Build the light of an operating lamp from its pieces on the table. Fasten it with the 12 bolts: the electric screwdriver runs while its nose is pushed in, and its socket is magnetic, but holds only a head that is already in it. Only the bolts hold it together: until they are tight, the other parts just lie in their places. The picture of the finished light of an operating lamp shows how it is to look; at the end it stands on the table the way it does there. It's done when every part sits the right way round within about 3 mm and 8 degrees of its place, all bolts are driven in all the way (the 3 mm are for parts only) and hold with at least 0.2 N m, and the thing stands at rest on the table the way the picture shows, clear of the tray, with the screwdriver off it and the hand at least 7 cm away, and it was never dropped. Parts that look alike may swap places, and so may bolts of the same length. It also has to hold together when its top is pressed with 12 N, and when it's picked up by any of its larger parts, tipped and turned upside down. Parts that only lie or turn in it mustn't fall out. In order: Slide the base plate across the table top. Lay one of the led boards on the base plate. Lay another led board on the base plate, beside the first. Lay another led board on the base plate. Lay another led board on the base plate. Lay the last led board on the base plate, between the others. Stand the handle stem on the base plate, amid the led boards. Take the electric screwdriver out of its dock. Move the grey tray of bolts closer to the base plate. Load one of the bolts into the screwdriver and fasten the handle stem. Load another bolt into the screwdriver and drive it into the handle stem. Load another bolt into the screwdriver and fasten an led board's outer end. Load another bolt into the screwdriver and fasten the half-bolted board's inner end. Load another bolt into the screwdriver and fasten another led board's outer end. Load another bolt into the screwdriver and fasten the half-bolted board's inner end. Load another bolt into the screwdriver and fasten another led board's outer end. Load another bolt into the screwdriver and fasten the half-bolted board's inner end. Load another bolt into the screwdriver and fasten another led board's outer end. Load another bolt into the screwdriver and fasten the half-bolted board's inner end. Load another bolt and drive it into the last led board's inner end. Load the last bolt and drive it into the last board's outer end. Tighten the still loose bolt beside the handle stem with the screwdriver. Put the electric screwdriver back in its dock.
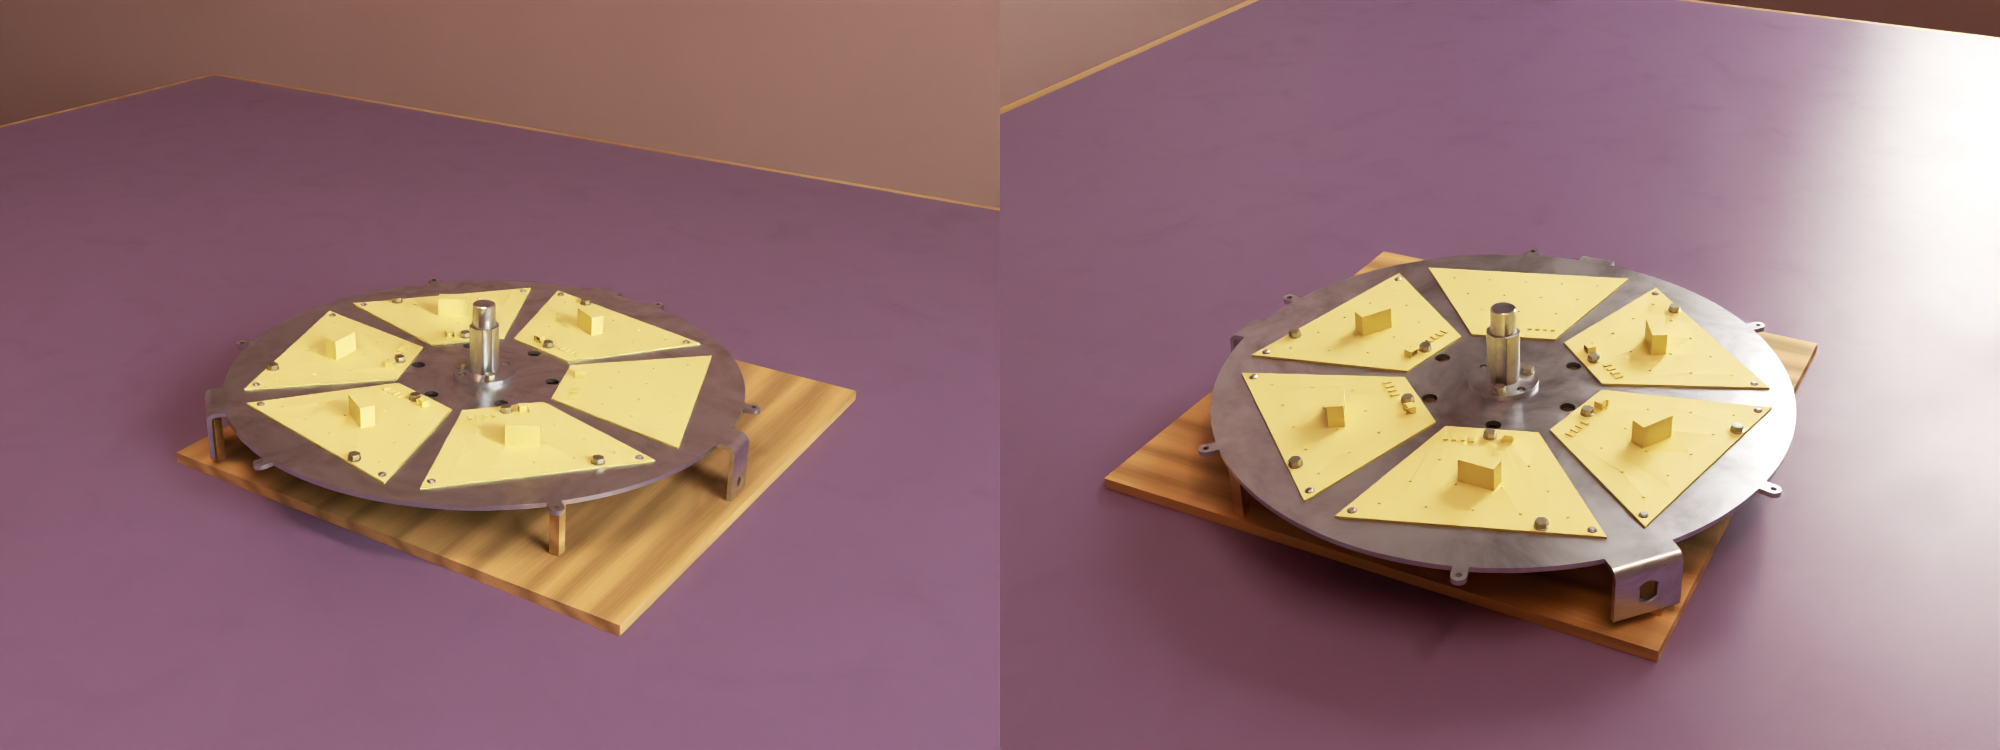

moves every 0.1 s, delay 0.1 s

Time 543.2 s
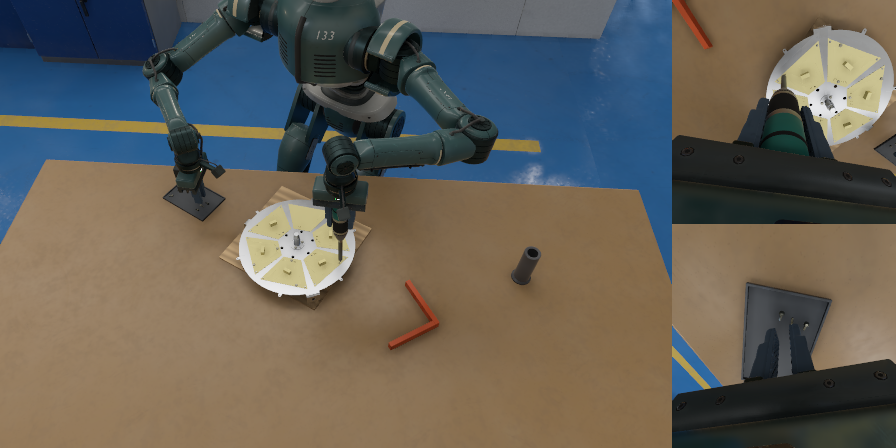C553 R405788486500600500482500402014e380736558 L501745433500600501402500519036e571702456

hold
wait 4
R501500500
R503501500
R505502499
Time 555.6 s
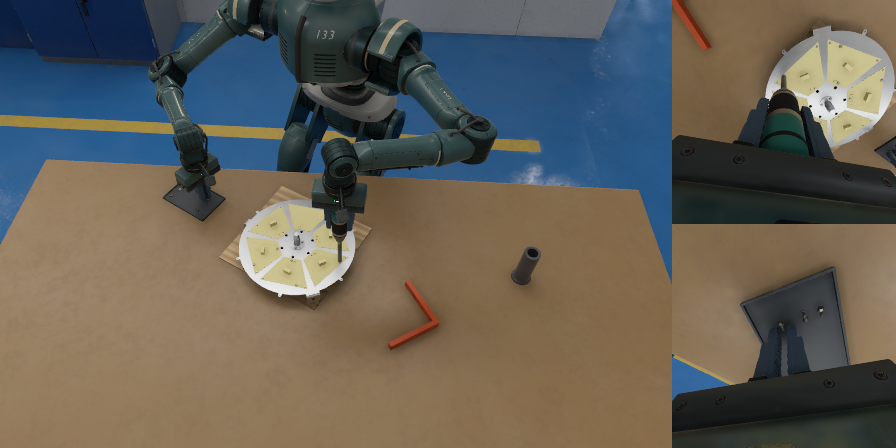C553 R407792491500600499433500426008e381742562 L500746432500600501402500519036e570702455

hold
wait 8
L499499500
hold
L498499500
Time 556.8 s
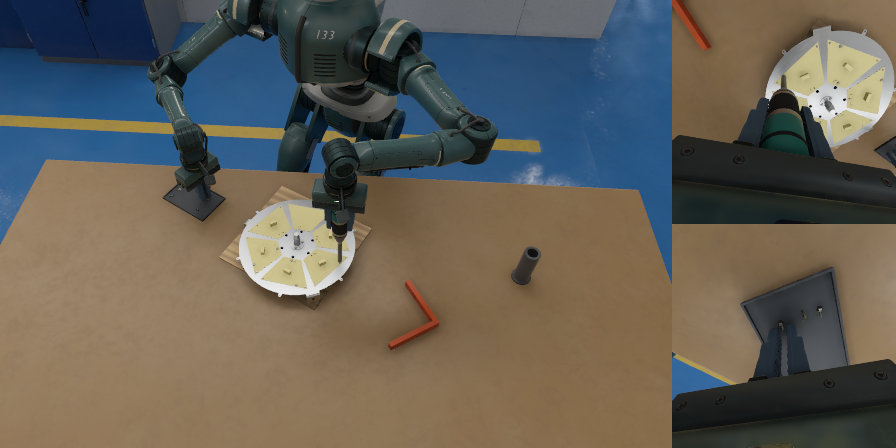C553 R407792491500600499433500426008e381742562 L500746432500600501402500519036e570702455

hold
L499499501
L500499501
L501500501
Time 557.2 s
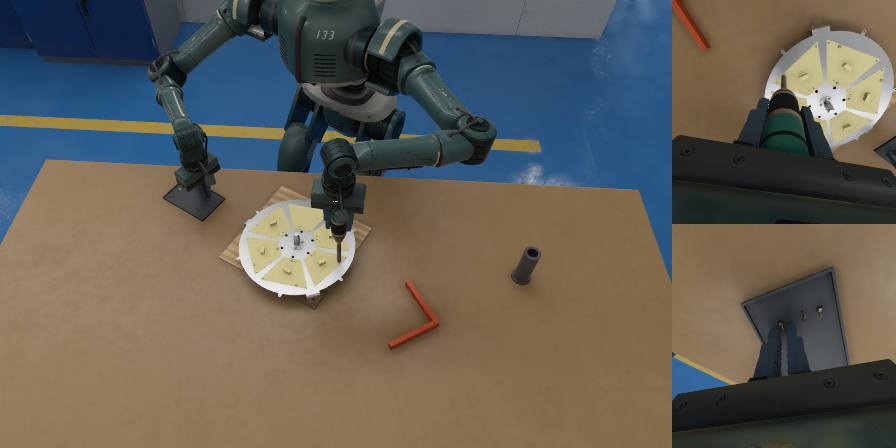C553 R407792491500600499433500426008e381742562 L500746433500600501402500519036e570702455

L501501500
L500502500
hold
L500500500
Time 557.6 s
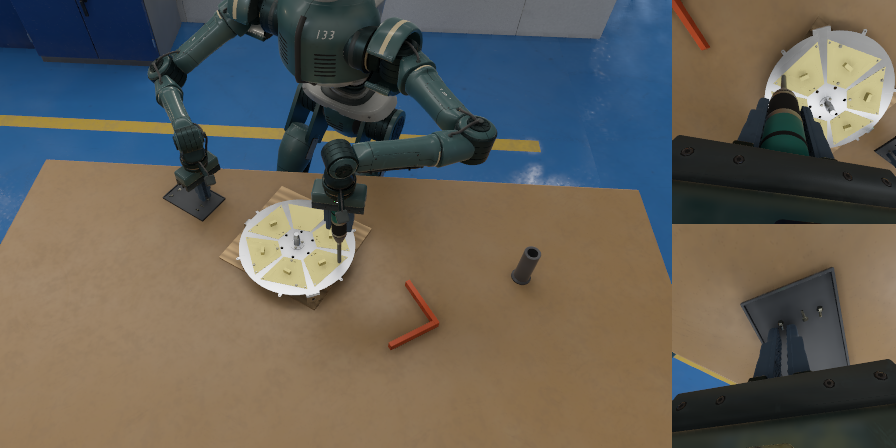C553 R407792491500600499433500426008e381742562 L500747433500600501402500519036e570703455

hold
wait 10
R500501500 L499500500
R500503500 L500501500
R500504500 L500503500
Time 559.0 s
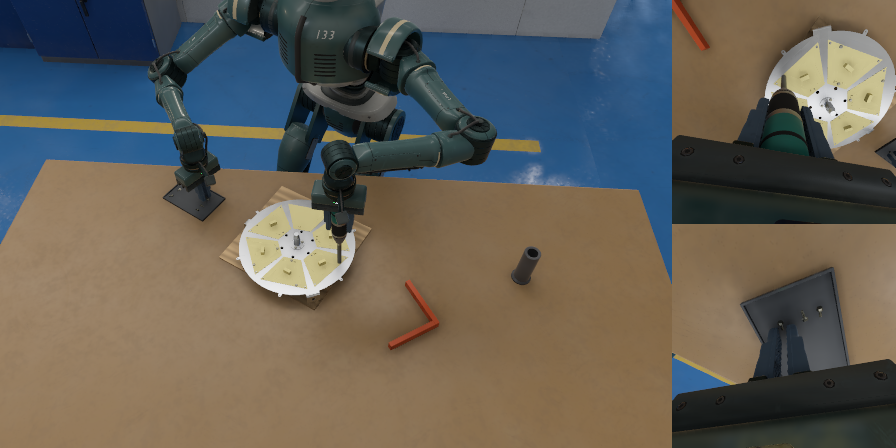C553 R407793491500600499433500426008e381742562 L500747432500600501402500519036e570703455

R500503500500500500491 L500504500
L500505500
L500505500
R500502499 L500505500
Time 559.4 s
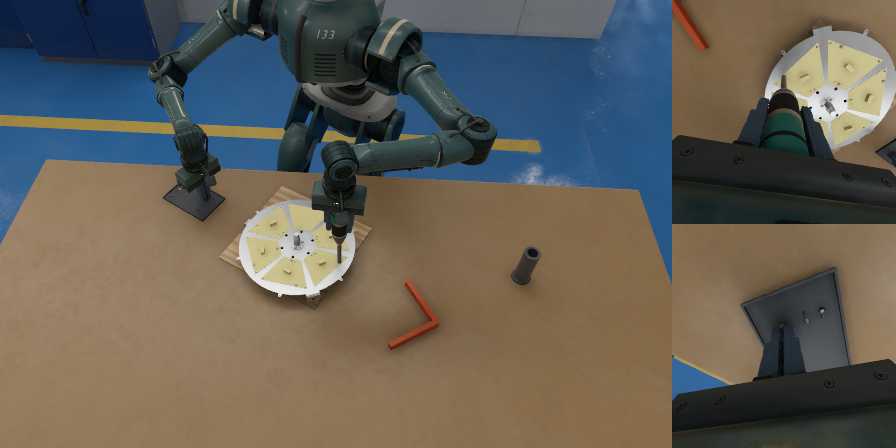C553 R407793491500600499433500426002e381742562 L500748432500600501402500519036e570703455

L500505500
hold
L500505500
L500506500
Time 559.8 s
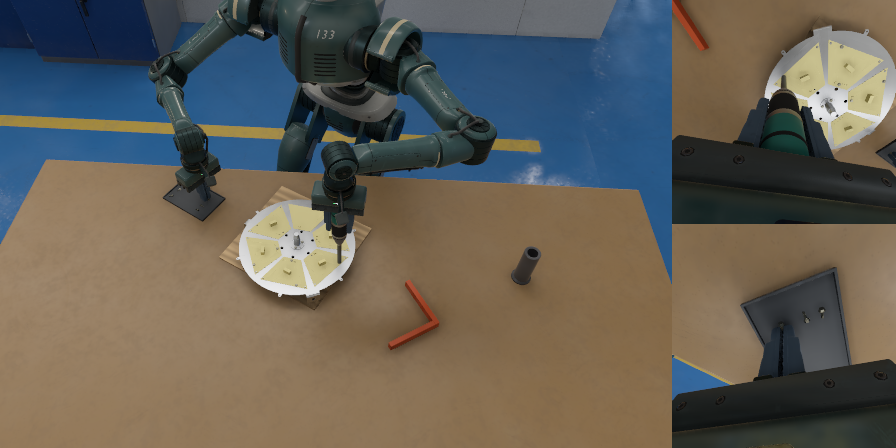C553 R407793491500600499433500426002e381742562 L500748433500600501402500519036e570703455

hold
R500499499
R499496500 L500505500
R500489500499500499500
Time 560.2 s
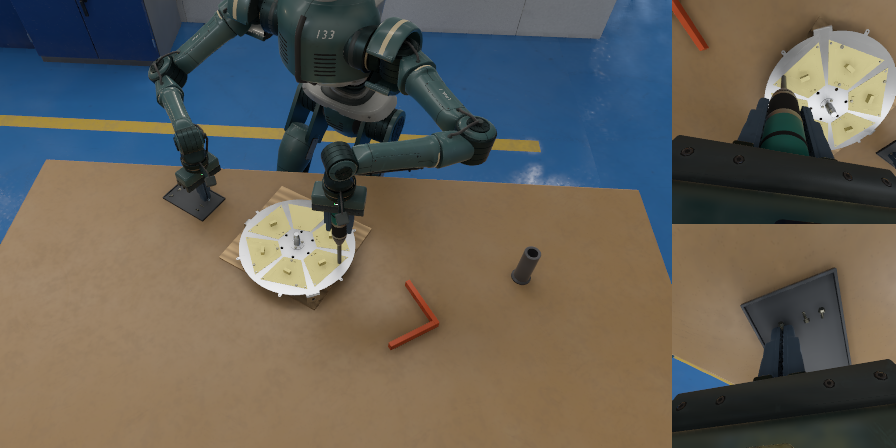C553 R407792491500600499433500426002e381742562 L500749433500600501402500519036e570703455

R503482499498499497500
R509483497495498491500
R516489496491497484500
R520494496488496479500
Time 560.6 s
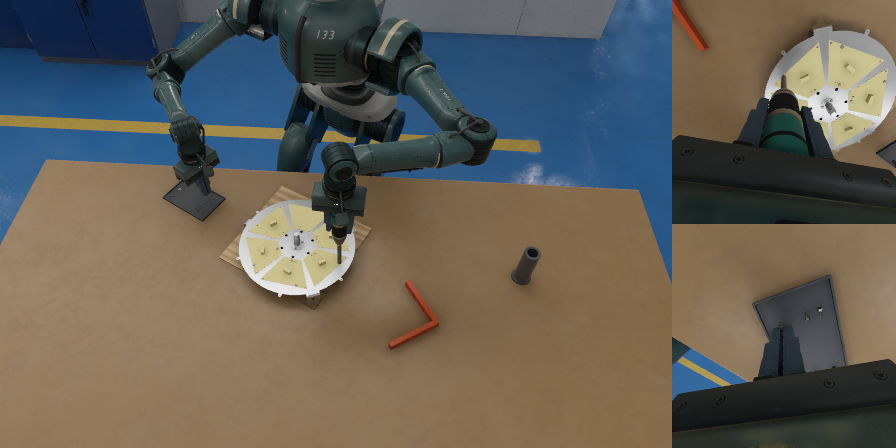C553 R411786490513599492435502424002e379741565 L500749433500600501402500519036e570703455

R523494496487496477500
R524494496486496477500
R523493496485496477500
R522493496485496477500
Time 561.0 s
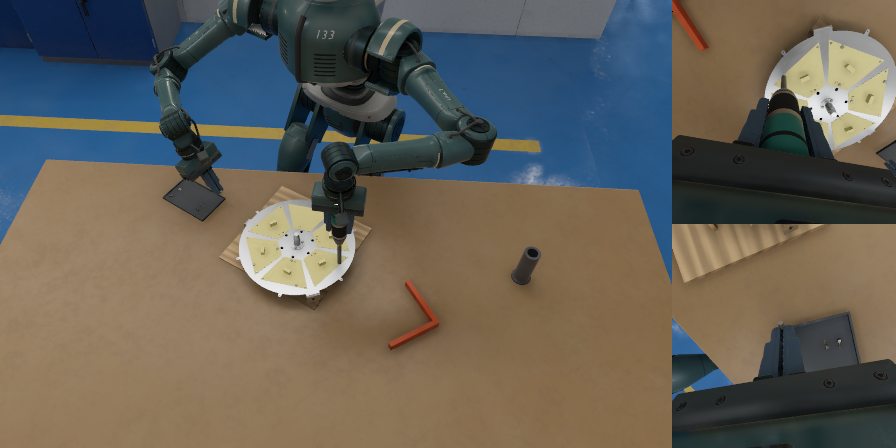C553 R421784488546585474441507419002e379747575 L500749433500600501402500519036e570703455

R521491496485497478500
R521490496485497478500
R521489496484497478500
R520490496484498478500
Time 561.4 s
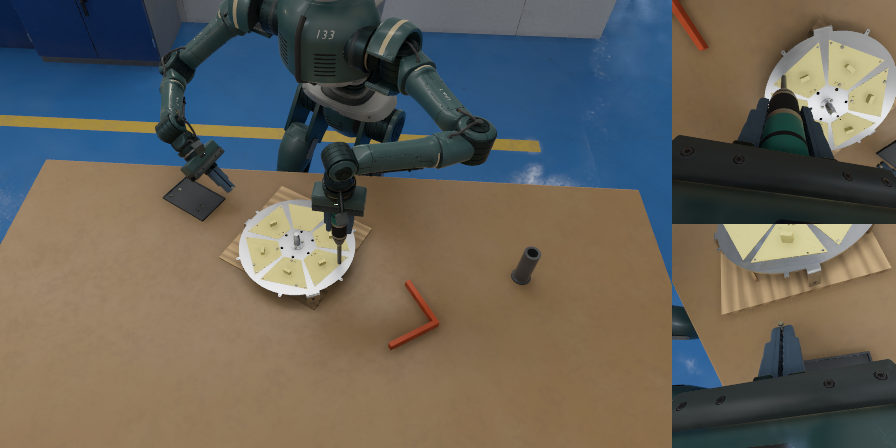C553 R430779487571558460448506415002e383754583 L500749433500600501402500519036e570703455

R520490497484498478500
R517491498485498481500
R512493498488499485500
R508496499493500490500 L500504500
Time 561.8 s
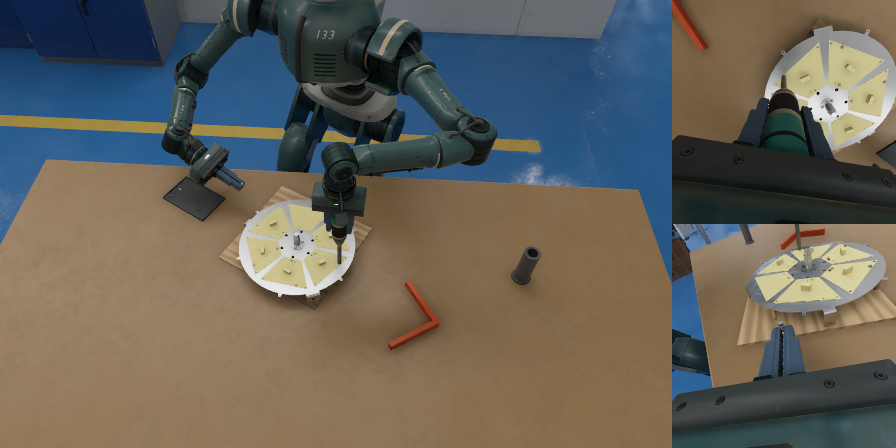C553 R437775485584527453451501413002e391762588 L500749433500600501402500518036e570703455

hold
hold
hold
hold
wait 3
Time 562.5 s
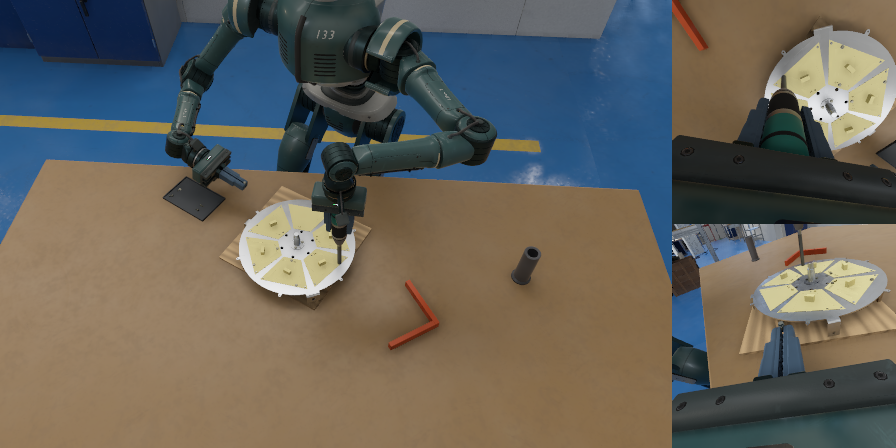C553 R438775485585523452451501413002e393764588 L500749433500600501402500518036e570703455

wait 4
L500498500
L500478499
L500461499
R500499500 L500466500
L498486502
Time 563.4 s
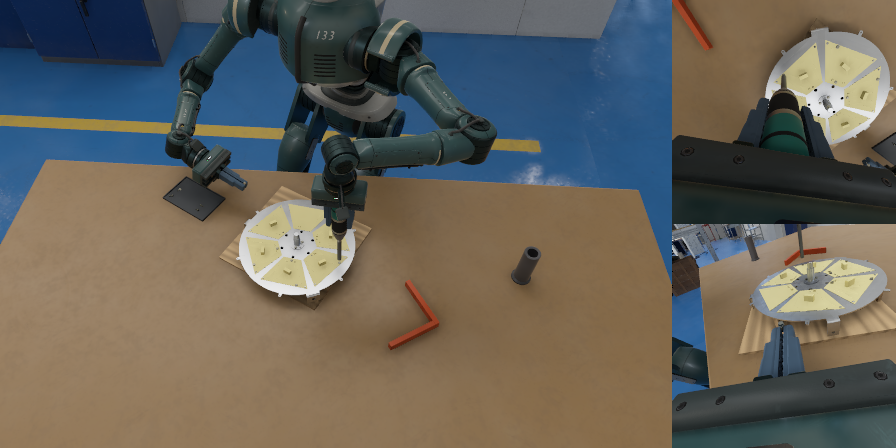C553 R438775485585523452451501413002e393764588 L500739432499600501402499519036e569700455

L494496505
R500500500 L487494512
L477494522
L468495529
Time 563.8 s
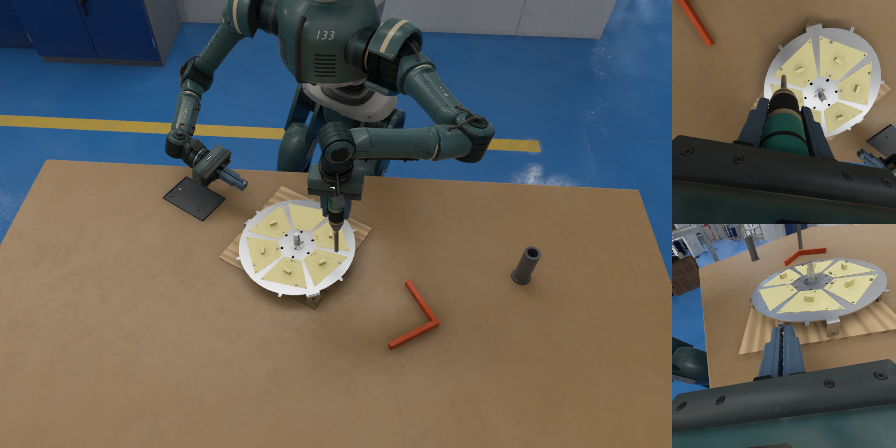C553 R438775485585523452451501413002e393764588 L496736436500600501402500518036e565699453

L464496533
L463495535e470493492
Re503503500 L463495535500499501500
L462495535
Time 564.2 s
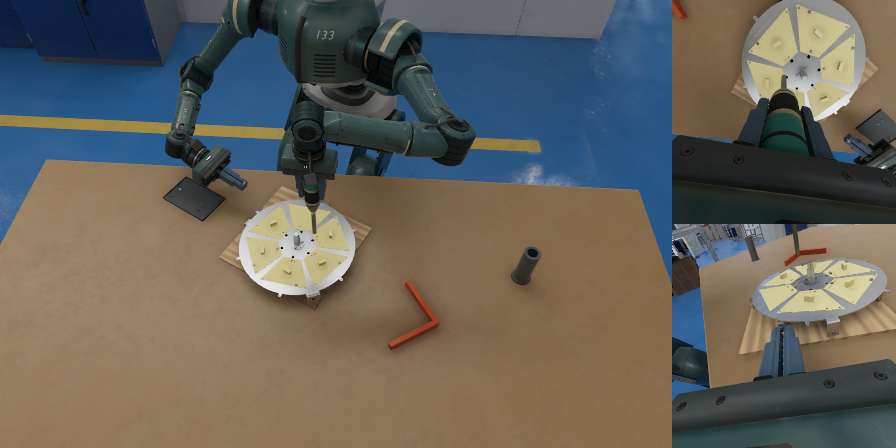C553 R438775485585523452451501413002e393764588 L481735450500600501402500518036e552697450

L462495535
L463497535
L463495535
L463494535
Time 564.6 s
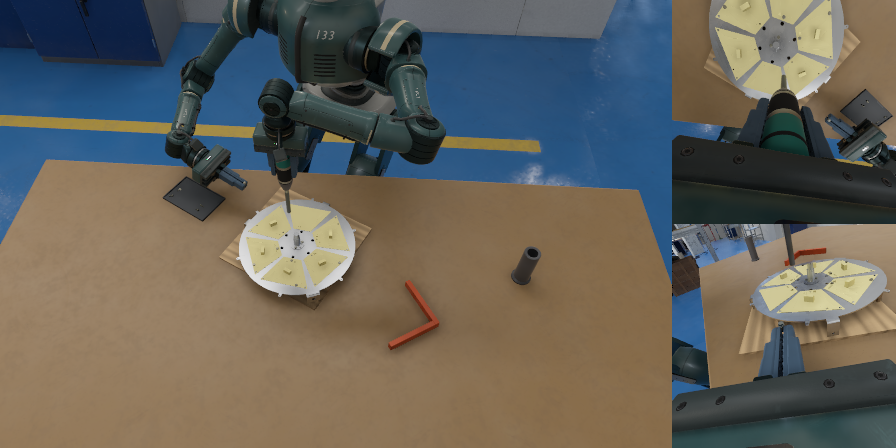C553 R438775485585523452451501413002e394764588 L465734465500600501402499518036e534694449

L462493535
L463494534
L466497530
L472501524
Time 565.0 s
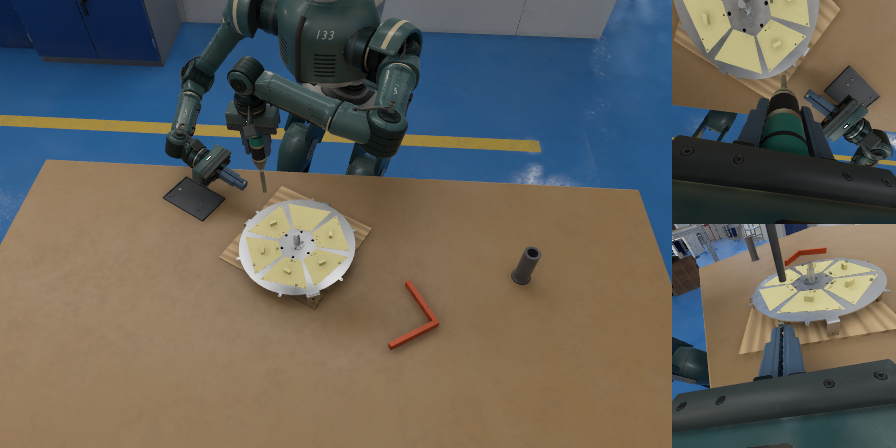C553 R438775485585523452451501413002e394764588 L449731480499600501402499518036e516691452

L483503515
L493503507
hold
L500500500
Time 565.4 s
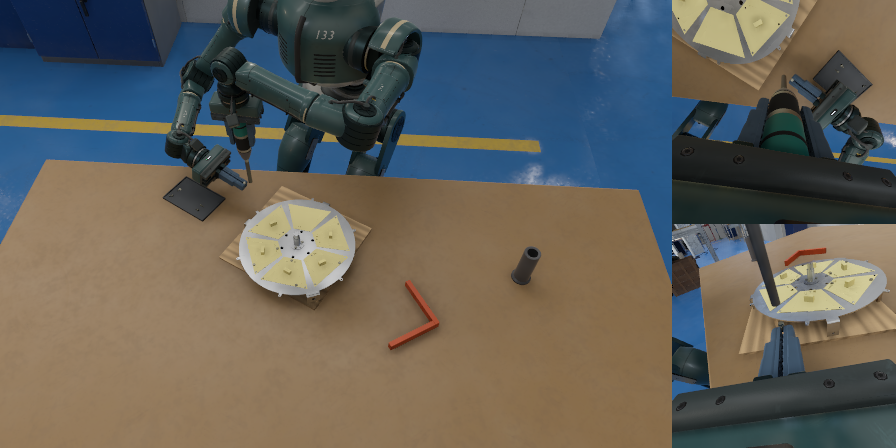C553 R438775485585523452451501413002e394764588 L442733485499600501402499518036e510691454

hold
hold
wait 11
L498499501
L492502504
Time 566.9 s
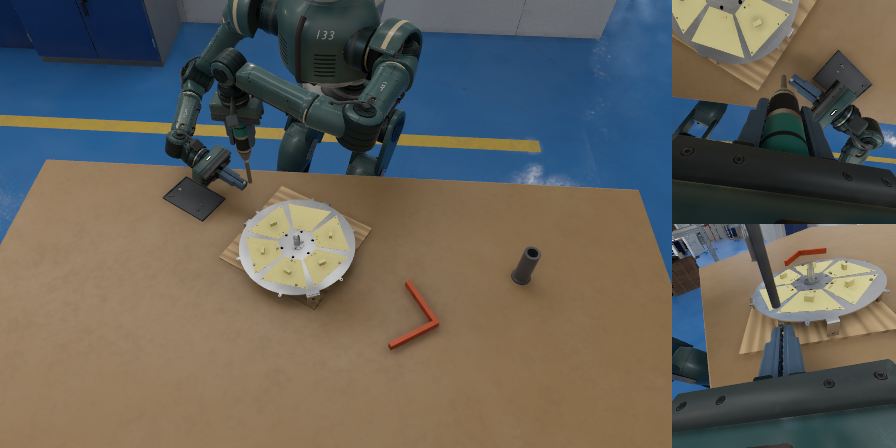C553 R438775485585523452451501413002e394764588 L442733485499600501402499518036e510691454

L488504506
L489503505
L494501502
R500499500 L498500501
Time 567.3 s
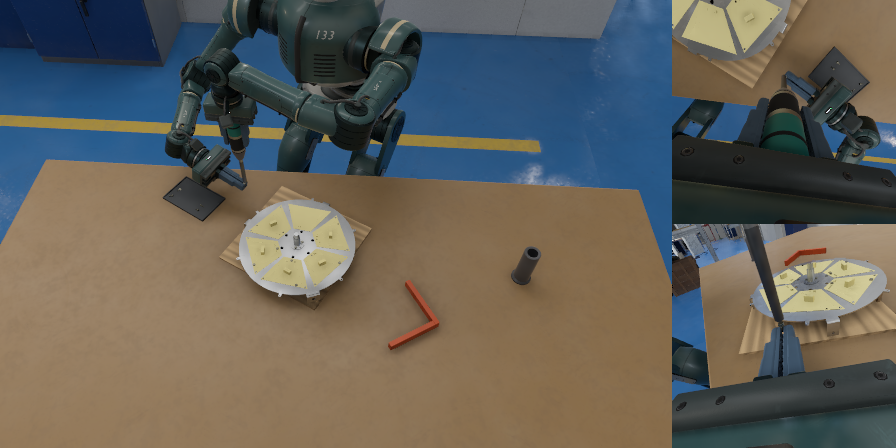C553 R438775485585523452451501413002e394764588 L438735487499600501402499518036e506692456

hold
hold
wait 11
L500500500
L500500500500495500500
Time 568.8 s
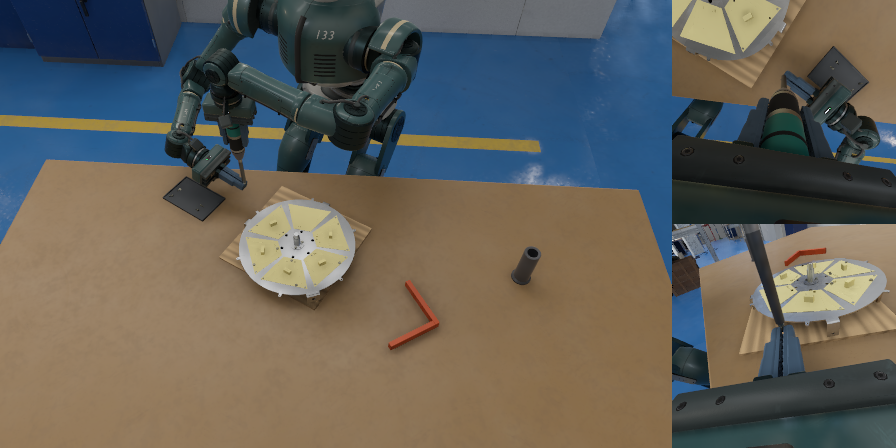C553 R438775485585523452451501413002e393764588 L438735487499600501402499518036e506692455

L501500500500487500500
L501500501500482500500
L500501501500480500500
L499501501500480499500
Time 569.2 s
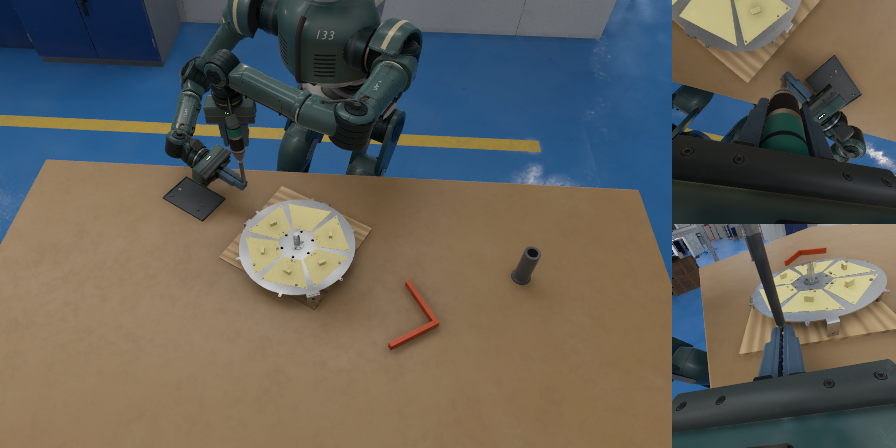C553 R438775485585524452451501413002e393764588 L438735487499600500400499494036e506691455

L498500500500481500500
L499500499500481500500
L501500499500480500500
L501500500500480500500
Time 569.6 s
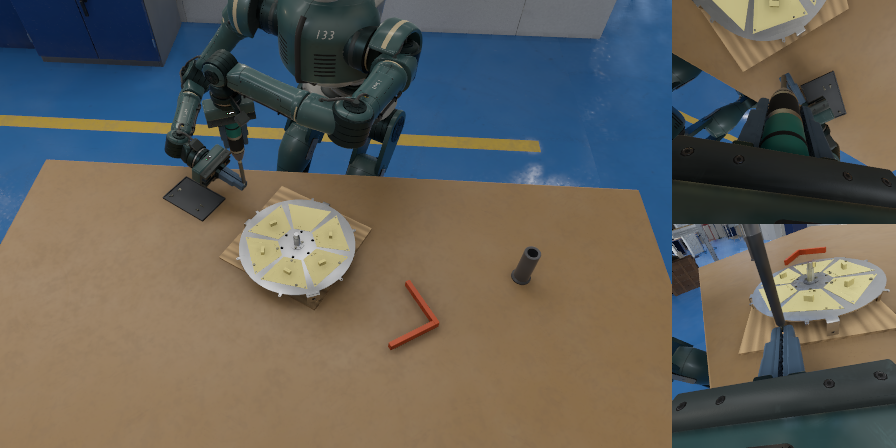C553 R438775485585524452451501413002e393764588 L437735487499600500406500466036e506691456

L501499501499481500500
L501500501500491500500
L500500501500506500500
L499500500500517500500
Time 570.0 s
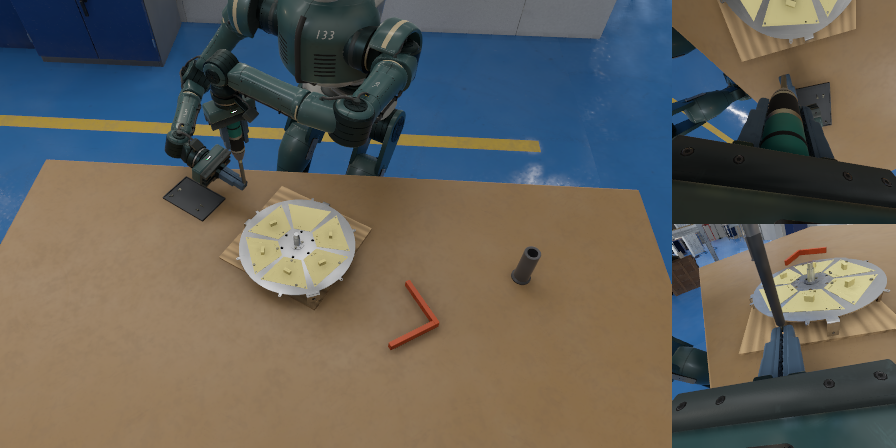C553 R438775485585524452451501413002e393764588 L437735487499600500411499455036e506690456

L499499500500520500500
L500499500500520500500
L500500500500520501500
L500500500500520500500
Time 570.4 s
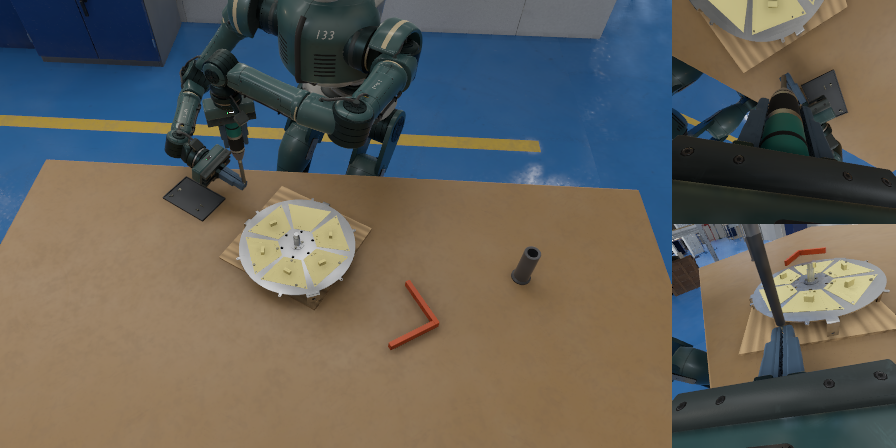C553 R438775485585524452451501413001e393764588 L437735487499600500401499483036e506691456

L500500500500519500500
L500500500500519500500
L500500500500520500500
L500500500500520500500
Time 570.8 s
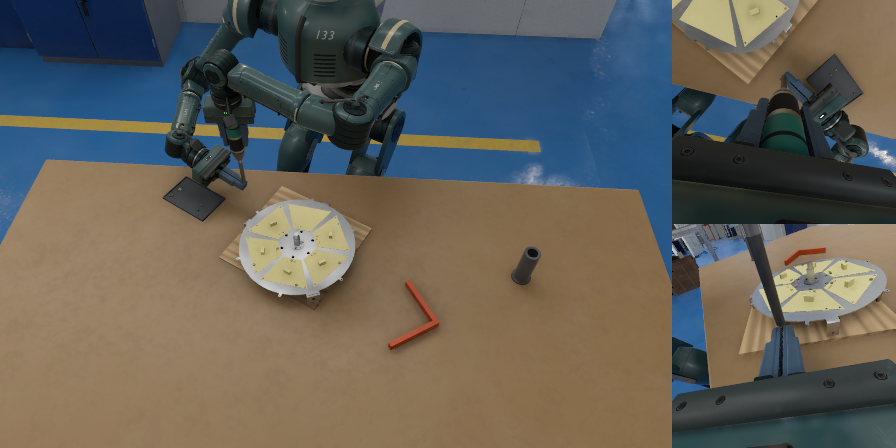C553 R438775485585524452451501413001e393764588 L438735487499600501401499512036e506692456

L500499500500519500500
L500499500500519500500
L500500500500520500500
L500500500500520500500
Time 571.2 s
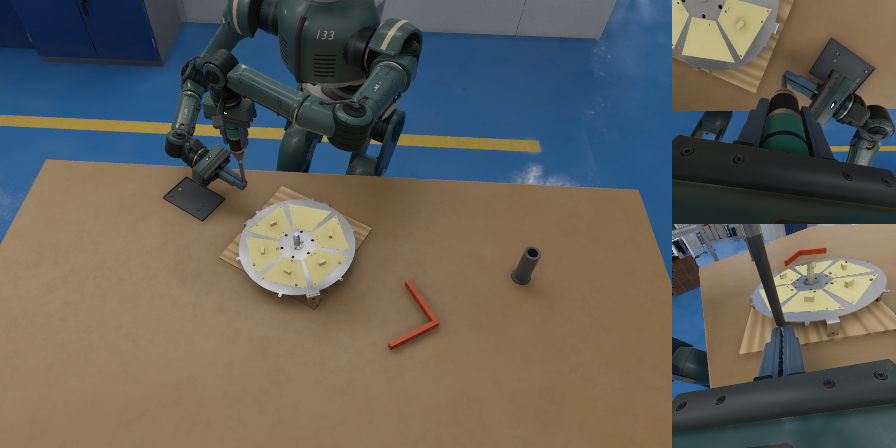C553 R438775485585524452451501413002e393764588 L438735487500600501408499540036e506693456

L500499500500519500500
L500499500500519500500
L500500500500519500500
L500500500500512500500
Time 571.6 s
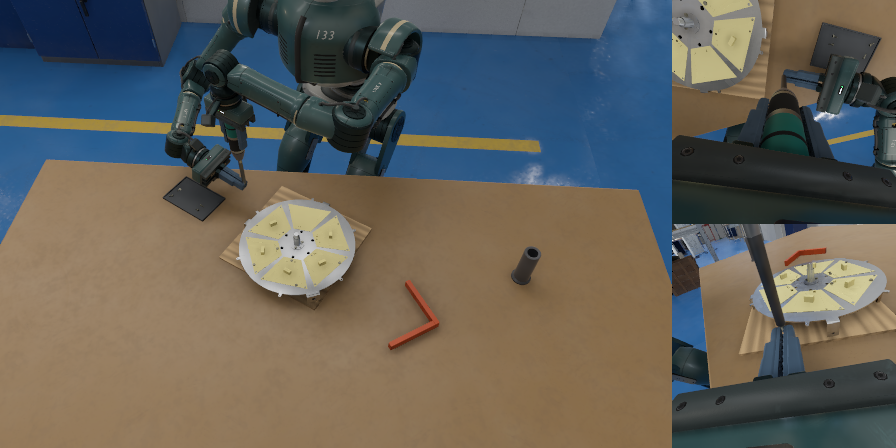C553 R438775485585524452451501413002e393764588 L438735487500600501424499565036e505694455

L500500500500501500500
L500499500500496500500
hold
hold
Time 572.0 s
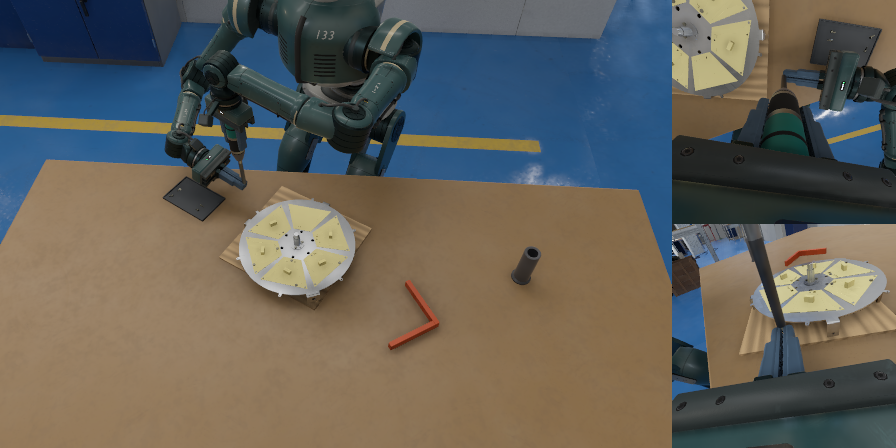C553 R438775485585523452451501413001e393764588 L438736487500600501424499565036e505694455

hold
hold
hold
hold
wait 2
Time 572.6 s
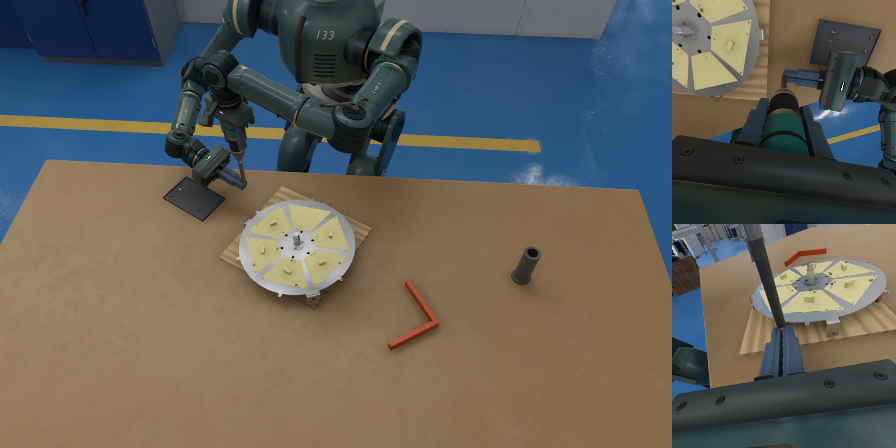C553 R438775485585523452451501413001e393764588 L438736487500600501424499565036e505694455

hold
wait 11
R500501500499500500514
R500501500499500500508
R500500500500500500500
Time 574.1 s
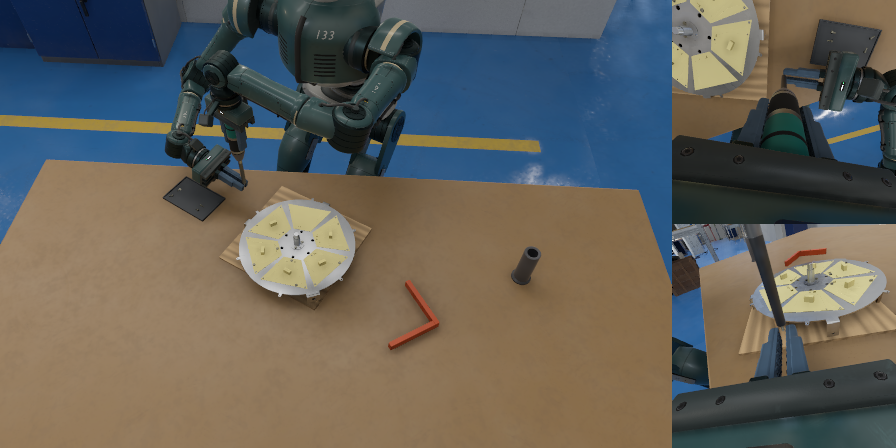C553 R438775485585523452451501413013e394764588 L438735487500600501424499564036e505694455

hold
R500500501
R498499502 L501497500
R495499502503501500500 L502495498
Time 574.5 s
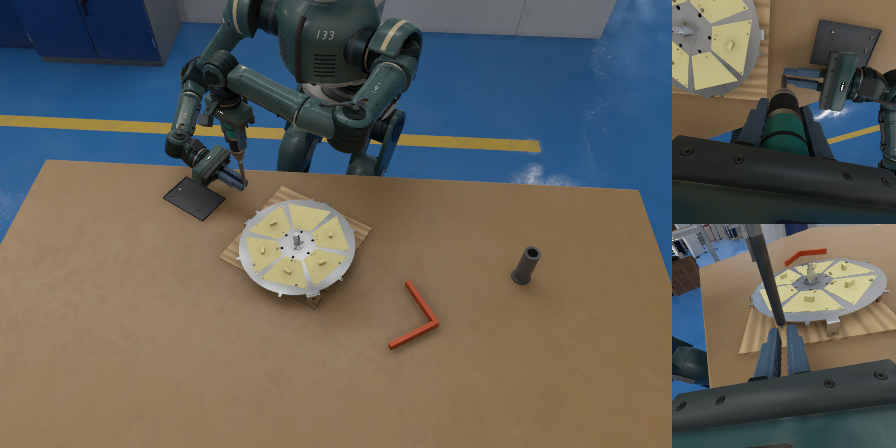C553 R438775486585523452451501413009e393764588 L438735487500600501424499565036e506694455

R492500503508502499500 L505494495500498500500
R490501502516504499500 L511494488500495500500
R490503500526508498500 L520495478500493500500
R490505498534511498500 L528497470500491500500
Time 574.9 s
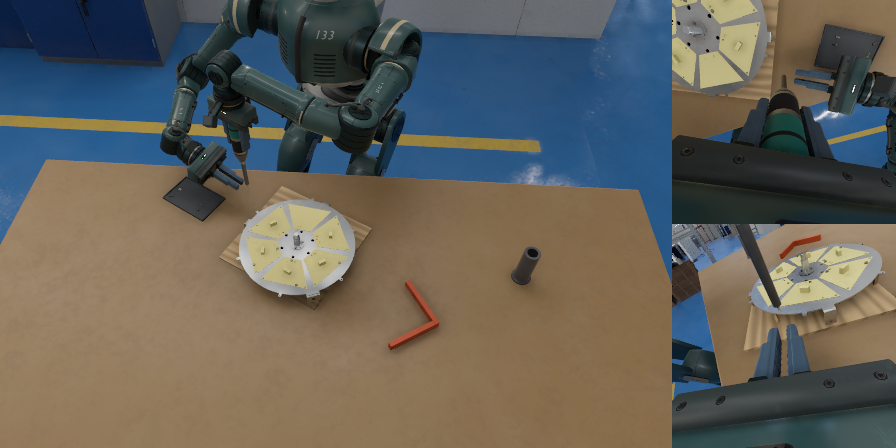C553 R434776486582532453445522419009e389760588 L443733482500600501420499560036e511693453

R490506497536514498500 L532499466500490500500e540497489
R490506497536516498500 L534499464500490500500e544491492
R491506498535518498500 L535498464500490500500
R491506498535520499500 L534499463500490500500
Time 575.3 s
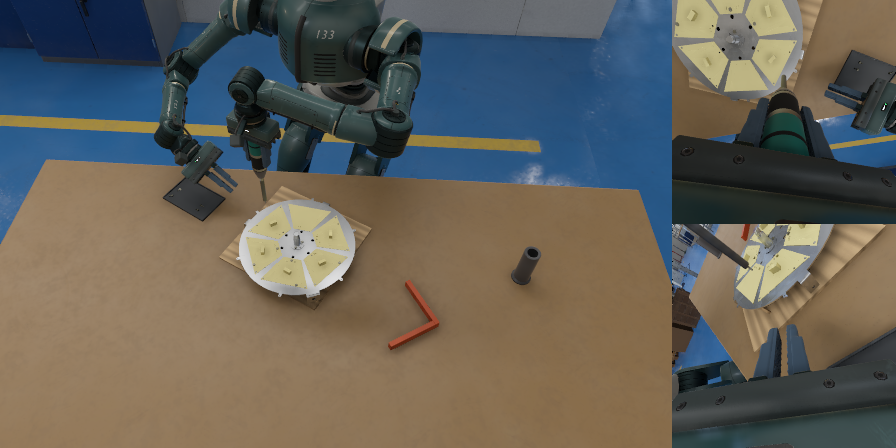C553 R430779486573553458432558455009e382753584 L457733467499600501412499547036e530692449

R491505498534522500500 L533499462500490499500
R490505498532524501500 L533499463500490499500
R490505498531526501500 L534499464499490500500
R490505498529527502500 L533502466499489500500
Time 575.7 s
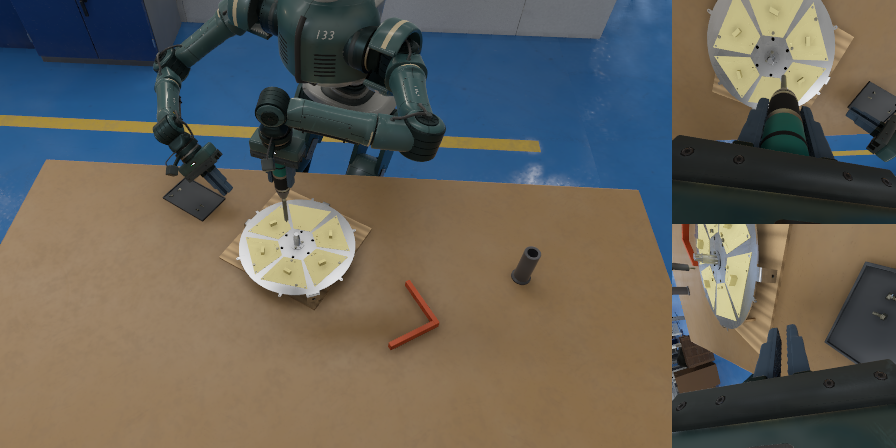C553 R426781486560572465426566511009e379747578 L471733451499600501406499533036e545694449

R490505498528528502500 L530508468500489500500
R489505498527530503500 L524514474500491499500
R489505498525531504500 L517520482500493499500
R489505498523532505500 L510521490500495500500
